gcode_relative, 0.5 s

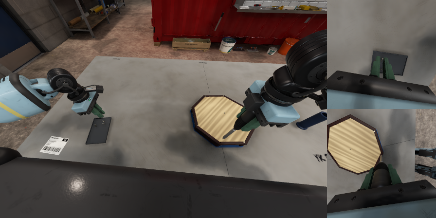R 380 -235 234, 1 0 -100, -100 -1 -1, 36. L 457 340 88, 0 -19 -98, -99 -10 2, 10. Base. Head 5 54. Camera 187 6 540, 58 5 -81, 9 -100 0

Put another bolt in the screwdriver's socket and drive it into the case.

T1 G91 G1 X-3.4 Y-12.9 Z-21.4 A0.0 B0.0 C0.0 S0.0
T2 G91 G1 X0.0 Y38.7 Z-18.2 A9.9 B0.3 C0.4 S9.9
